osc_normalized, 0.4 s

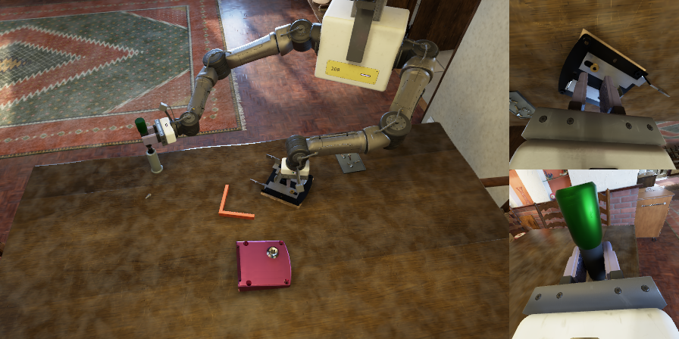R 658 -640 192, 71 -70 1, -70 -71 1, 29. L 587 -79 88, 2 1 -100, 25 -97 -1, 23. Base. Camera 1345 79 1095, -59 -24 -77, -36 93 -1

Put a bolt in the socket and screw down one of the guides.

[-0.005, 0.003, 0.316, 0.000, 0.000, 0.000, 0.62, 0.000, 0.000, 0.000, 0.000, 0.000, 0.000, 0.51, 0.000, 0.000, 0.000]
